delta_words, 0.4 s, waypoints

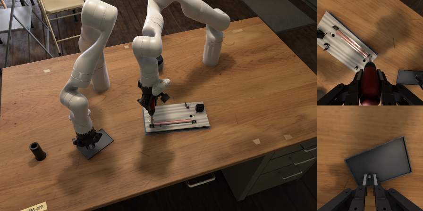R -309 1066 645, 0 100 0, 92 0 39, 12. L -33 913 758, 2 100 0, -67 1 -75, 32. Camera 1109, 0 77 63, 100 0 0

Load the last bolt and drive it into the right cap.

R down 13 ccw 2 L up 1 close 32
